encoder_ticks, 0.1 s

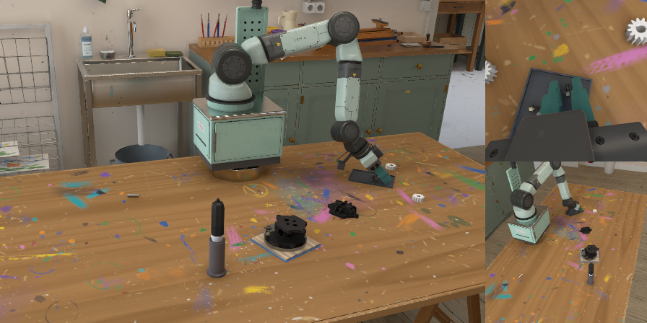R joints -79 67 -21 117 -18 -50 26, 240 445 23, 23 66 -72, 94 -33 0, 17. Camera 1626 -619 775, -86 34 -39, 35 94 4
1144,2813,1805,3376,1840,1481,2344,17

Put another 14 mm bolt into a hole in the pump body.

1137,2820,1797,3374,1839,1477,2353,17
